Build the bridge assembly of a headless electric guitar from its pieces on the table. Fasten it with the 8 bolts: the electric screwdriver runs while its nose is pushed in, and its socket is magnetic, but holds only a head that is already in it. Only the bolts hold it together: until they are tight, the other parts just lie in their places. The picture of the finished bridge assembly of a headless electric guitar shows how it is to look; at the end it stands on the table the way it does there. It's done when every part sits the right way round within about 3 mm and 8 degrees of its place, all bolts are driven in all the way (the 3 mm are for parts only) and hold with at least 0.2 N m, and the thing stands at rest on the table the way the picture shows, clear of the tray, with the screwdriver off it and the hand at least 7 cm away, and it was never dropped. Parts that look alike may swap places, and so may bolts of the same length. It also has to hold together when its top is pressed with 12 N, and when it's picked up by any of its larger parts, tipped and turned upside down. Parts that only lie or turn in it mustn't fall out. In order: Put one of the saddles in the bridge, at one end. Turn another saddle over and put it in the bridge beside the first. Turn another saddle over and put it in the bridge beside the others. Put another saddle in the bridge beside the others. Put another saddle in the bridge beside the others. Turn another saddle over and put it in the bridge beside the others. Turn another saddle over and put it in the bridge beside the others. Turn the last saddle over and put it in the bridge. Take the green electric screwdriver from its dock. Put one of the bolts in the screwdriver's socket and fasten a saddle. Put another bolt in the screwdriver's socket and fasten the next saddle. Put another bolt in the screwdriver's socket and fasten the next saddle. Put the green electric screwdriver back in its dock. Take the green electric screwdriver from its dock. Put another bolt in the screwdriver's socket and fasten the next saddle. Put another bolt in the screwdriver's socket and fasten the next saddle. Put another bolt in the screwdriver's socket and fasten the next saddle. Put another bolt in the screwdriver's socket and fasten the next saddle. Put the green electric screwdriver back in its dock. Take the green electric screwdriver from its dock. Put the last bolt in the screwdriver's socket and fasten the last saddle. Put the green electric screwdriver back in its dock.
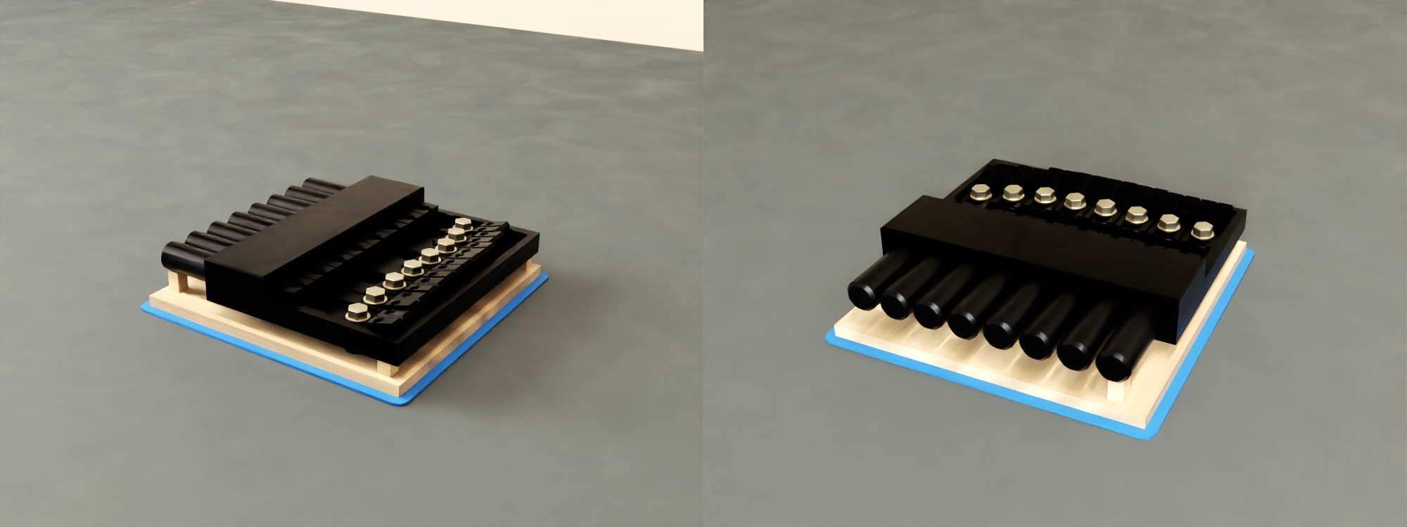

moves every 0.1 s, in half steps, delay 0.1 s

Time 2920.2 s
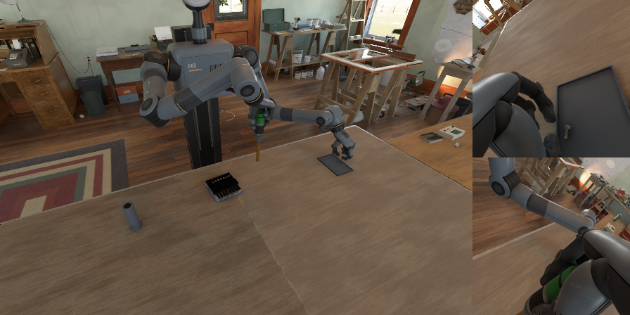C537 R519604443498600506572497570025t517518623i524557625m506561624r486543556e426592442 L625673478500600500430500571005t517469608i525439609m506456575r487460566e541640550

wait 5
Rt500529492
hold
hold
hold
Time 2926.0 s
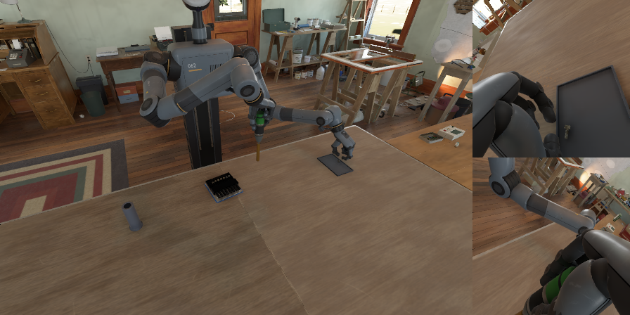C537 R520604443498600506572497570025t518518624i524557625m506561624r486543556e426592442 L625674478500600500430500571005t517469608i525439609m506456575r487460566e541640550

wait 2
Ri500491497
Ri500491497
Rt502529492i500491497
hold
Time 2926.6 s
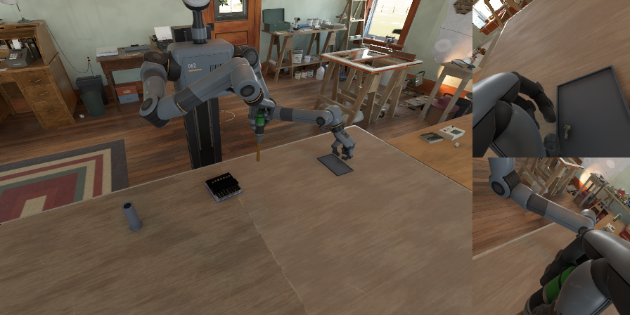C537 R520604443498600506572497570025t517518624i524557625m506561624r486543556e426592442 L625674478500600500430500571005t517469608i525439609m506456575r487460566e541640550

hold
hold
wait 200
R496496500
R478492490500504500500
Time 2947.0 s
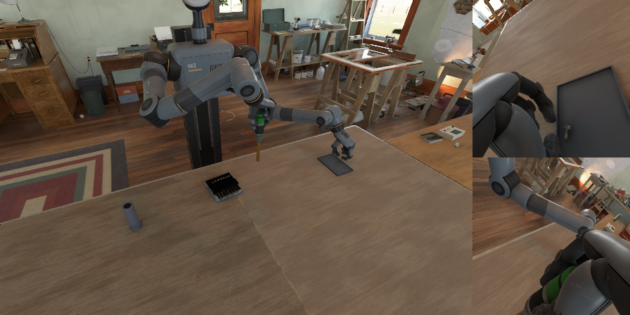C537 R520604443498600506572497570025t517518624i524557625m506561624r486543556e426592442 L625674478500600500430500571005t517469608i525439609m506456575r487460566e541640550

R455488478500510500500
R428486466500516500500
R409488458500520500500
R403492453500520500500
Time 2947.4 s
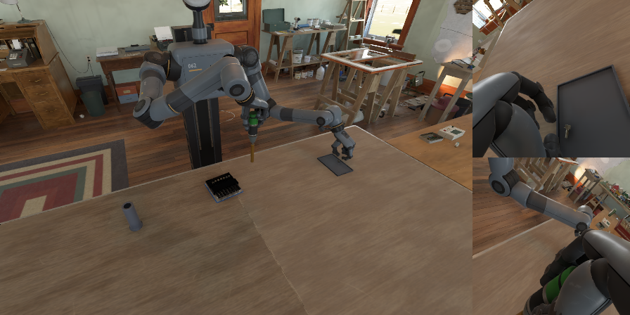C537 R511603438499600506576497565025t517518624i524557625m506561624r486543556e418593441 L625674478500600500430500571005t517469608i525439609m506456575r487460566e541640550

R405496453500520500500
R404498455502522501500
R403498457501522503500
R401498456499520502500
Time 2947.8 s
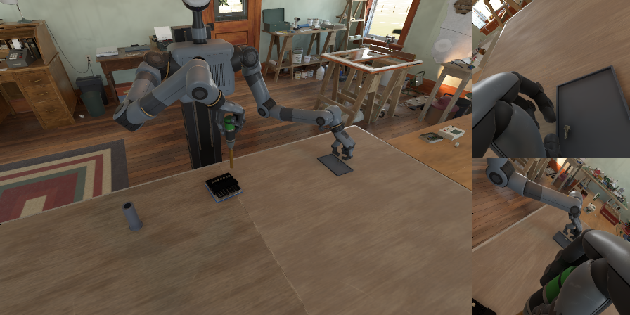C537 R490602428501600506586497551025t517518624i524557625m506561624r486543556e399596443 L625674478500600500430500571005t517469608i525439609m506456575r487460566e541640550

R402498454500520500500
R404498455500522500500
R405498453499522502500
R405496453501520503500m500481490
